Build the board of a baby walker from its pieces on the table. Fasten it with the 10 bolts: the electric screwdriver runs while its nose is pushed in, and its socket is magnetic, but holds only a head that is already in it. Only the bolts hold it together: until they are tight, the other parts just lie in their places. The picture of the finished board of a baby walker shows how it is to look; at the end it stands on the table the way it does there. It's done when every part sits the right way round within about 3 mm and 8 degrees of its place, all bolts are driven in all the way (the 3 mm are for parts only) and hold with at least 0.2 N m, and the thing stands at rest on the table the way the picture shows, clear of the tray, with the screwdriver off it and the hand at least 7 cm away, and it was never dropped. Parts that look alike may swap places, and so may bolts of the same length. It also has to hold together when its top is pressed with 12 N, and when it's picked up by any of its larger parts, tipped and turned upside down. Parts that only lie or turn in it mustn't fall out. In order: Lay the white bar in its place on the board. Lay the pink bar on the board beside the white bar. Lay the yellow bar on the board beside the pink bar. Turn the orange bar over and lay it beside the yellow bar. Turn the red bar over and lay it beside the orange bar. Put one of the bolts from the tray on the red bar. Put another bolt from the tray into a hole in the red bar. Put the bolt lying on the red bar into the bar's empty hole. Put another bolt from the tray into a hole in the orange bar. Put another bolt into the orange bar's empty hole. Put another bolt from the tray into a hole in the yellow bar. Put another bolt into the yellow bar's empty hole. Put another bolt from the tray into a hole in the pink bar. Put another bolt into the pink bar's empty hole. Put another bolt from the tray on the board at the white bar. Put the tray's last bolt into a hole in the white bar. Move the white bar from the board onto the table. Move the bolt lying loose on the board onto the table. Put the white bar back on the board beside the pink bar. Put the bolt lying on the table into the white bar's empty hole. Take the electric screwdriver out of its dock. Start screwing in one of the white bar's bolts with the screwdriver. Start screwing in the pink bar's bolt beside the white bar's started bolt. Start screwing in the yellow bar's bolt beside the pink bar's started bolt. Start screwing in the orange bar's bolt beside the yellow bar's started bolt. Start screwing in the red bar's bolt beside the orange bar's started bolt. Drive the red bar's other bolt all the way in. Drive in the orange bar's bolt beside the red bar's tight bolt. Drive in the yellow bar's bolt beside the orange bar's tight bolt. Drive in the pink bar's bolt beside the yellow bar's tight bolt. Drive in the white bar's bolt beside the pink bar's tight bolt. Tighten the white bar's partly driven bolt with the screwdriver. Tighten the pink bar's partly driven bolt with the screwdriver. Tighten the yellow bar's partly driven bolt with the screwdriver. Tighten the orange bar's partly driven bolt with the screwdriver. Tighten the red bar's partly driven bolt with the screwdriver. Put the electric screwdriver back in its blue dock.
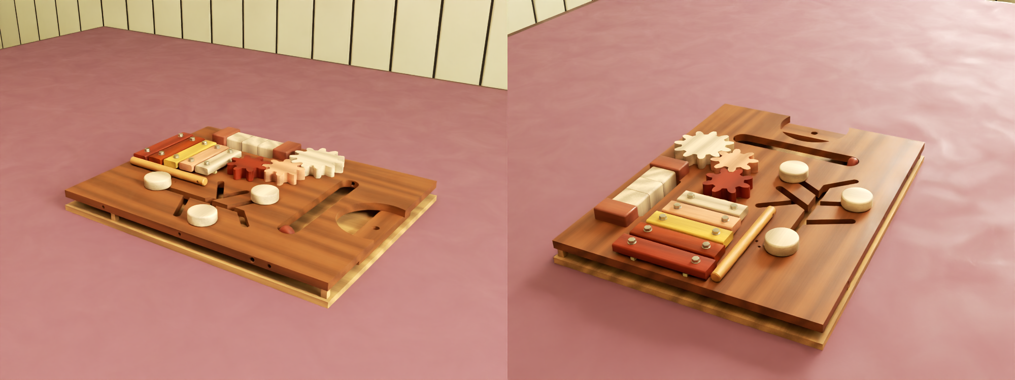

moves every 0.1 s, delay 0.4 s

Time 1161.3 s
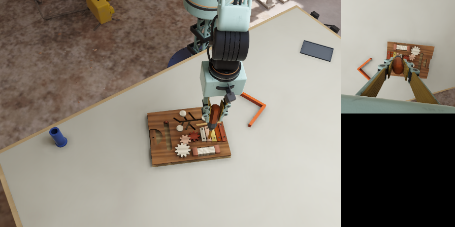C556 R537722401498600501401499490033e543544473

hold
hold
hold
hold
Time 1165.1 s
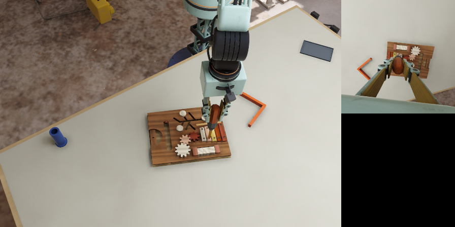C556 R537722401498600501401499490033e543544472

hold
hold
hold
hold
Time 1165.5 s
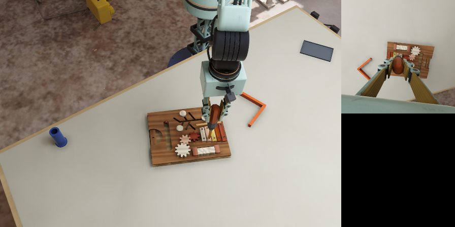C556 R537722401498600501401499490033e543544473

hold
hold
hold
hold
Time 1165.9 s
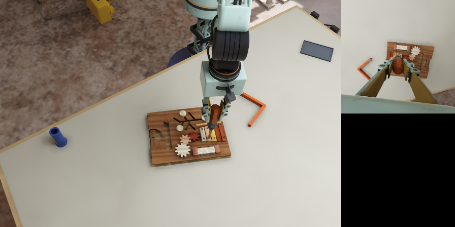C556 R537722401498600501401499490033e543544473

hold
hold
hold
hold
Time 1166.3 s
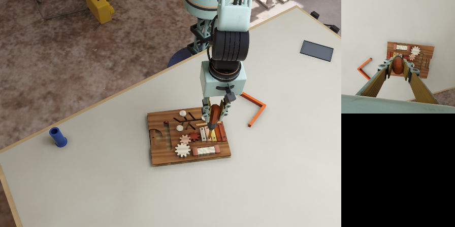C556 R537722401498600501401499490033e543544473

hold
hold
hold
hold
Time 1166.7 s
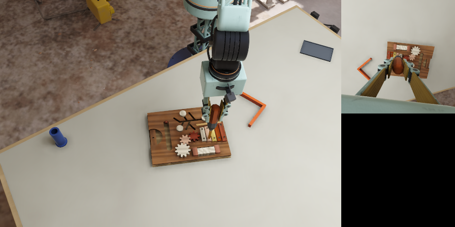C556 R537722401498600501401499490033e543544473

hold
hold
hold
hold
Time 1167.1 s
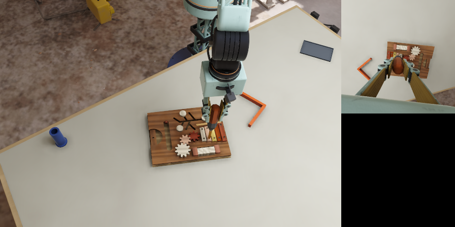C556 R537722401498600501401499490033e543544473

hold
hold
hold
hold
hold
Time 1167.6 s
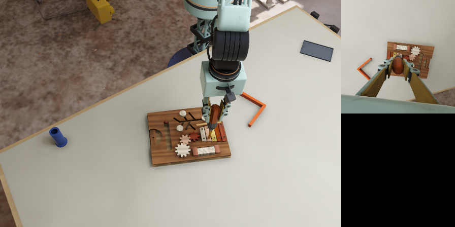C556 R537722401498600501401499490033e543544473

hold
hold
hold
hold
